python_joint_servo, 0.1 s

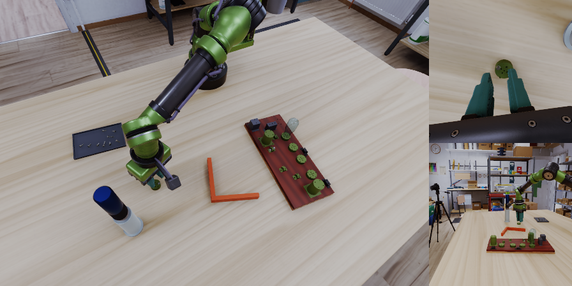R joints 12 56 -53 84 23 75 63, 338 -354 36, -7 -3 -100, 40 -92 0, 24. Camera 622 -380 588, -45 34 -83, 52 85 7
arm.servo_j([0.209, 0.986, -0.930, 1.472, 0.398, 1.300, 1.097])
arm.gripper.move(0.024)

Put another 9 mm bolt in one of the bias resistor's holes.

arm.servo_j([0.206, 0.995, -0.929, 1.469, 0.396, 1.295, 1.098])
